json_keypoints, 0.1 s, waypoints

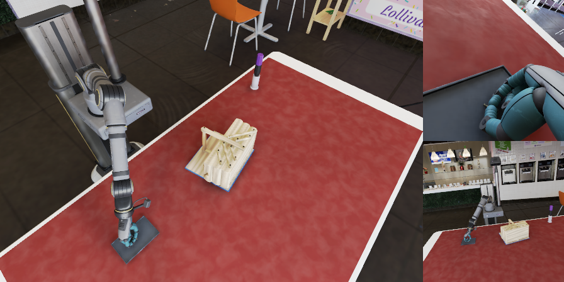R 613 -271 0, 23 12 -97, 41 -91 -2, 0, tips 15 33 89, 16 44 91, 5 37 59. Base. Camera 996 -296 946, -41 46 -79, 74 67 1
{"arm": {"points": [585.4, -285.3, 115.5, 608.4, -261.4, -0.3, 616.6, -279.7, -0.7], "thumb": [14.7, 33.3, 89.5], "index": [15.9, 44.4, 90.8], "middle": [5.4, 36.6, 59.5]}, "base": [0.0, 0.0, 0.000]}

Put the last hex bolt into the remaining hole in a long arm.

{"arm": {"points": [585.5, -285.4, 117.3, 608.2, -261.0, 1.6, 616.8, -280.1, 1.1], "thumb": [14.7, 33.7, 89.4], "index": [15.7, 44.0, 90.8], "middle": [5.4, 36.6, 58.5]}, "base": [-0.2, 0.0, 0.000]}
